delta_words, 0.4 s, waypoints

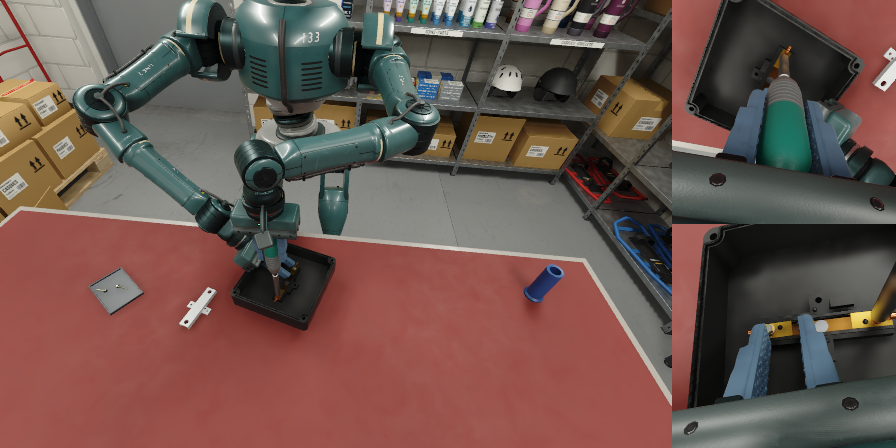R -89 617 454, 74 66 -15, -24 5 -97, 24. L -102 480 386, 0 100 0, -100 0 7, 30. Base. Camera 677, 4 71 70, 100 -5 0

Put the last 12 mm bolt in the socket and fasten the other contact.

R down 11 away 1 tipaway 1 tipleft 1 open 1 L down 5 near 1 tipaway 0 close 29 B500500500
